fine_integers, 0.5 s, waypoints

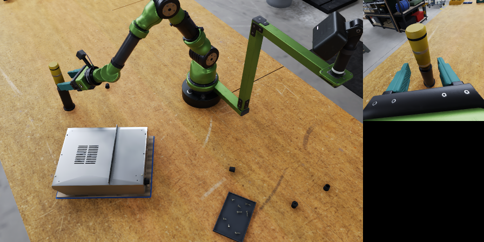R 479 -219 158, 56 -72 -40, -79 -61 0, 62. Camera 634 804 997, -36 -55 -75, -83 56 -1
47858,-21899,15808,20561,-10090,13456,6168

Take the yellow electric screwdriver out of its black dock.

49977,-24727,14353,20557,-10092,13459,6168
